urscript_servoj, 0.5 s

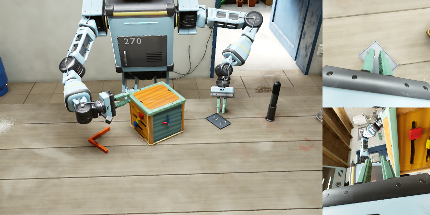R joints 81 19 -66 46 -29 98 -9, 512 -62 243, -52 85 1, -1 1 -100, 24. L joints 87 86 -109 125 25 -35 53, 401 393 74, 57 -10 -81, -31 -94 -11, 14. Torso joints 464. Base. Camera 1756 80 1049, -82 1 -57, 2 100 -2
servoj([1.4188, 0.3304, -1.1564, 0.7947, -0.5032, 1.7184, -0.1530]) # right
rq_move(200) # right
servoj([1.5257, 1.4947, -1.8988, 2.1770, 0.4417, -0.6178, 0.9295]) # left
rq_move(224) # left
set_torso([0.464])
set_base([0.000, 0.000, 0.0000])

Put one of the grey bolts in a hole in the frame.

servoj([1.3371, 1.4534, -1.8853, 2.1013, -0.1685, -0.5333, 1.6207]) # left
set_base([0.000, 0.000, -0.0001])
